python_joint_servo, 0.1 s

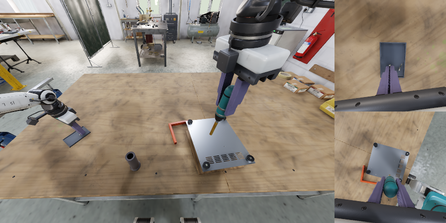R joints 124 36 -96 107 -65 102 -35, 393 -169 324, 4 -13 -99, -97 -26 0, 33. L joints 96 57 -127 67 -72 60 159, 515 485 16, 5 -2 -100, 41 91 0, 2. Torso joints 333. Base. Head 0 45. Camera 151 0 544, 71 0 -71, 0 -100 0
right.servo_j([2.157, 0.637, -1.672, 1.868, -1.128, 1.783, -0.612])
right.gripper.move(0.033)
left.servo_j([1.684, 0.995, -2.220, 1.166, -1.249, 1.043, 2.781])
left.gripper.move(0.002)
torso.move(0.333)
base.move(0.000, 0.000, 0.000)
head.move(0.000, 0.787)

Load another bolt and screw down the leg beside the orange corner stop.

right.servo_j([2.159, 0.637, -1.671, 1.867, -1.126, 1.785, -0.611])
right.gripper.move(0.000)
left.servo_j([1.706, 1.006, -2.219, 1.181, -1.255, 1.062, 2.787])
left.gripper.move(0.005)
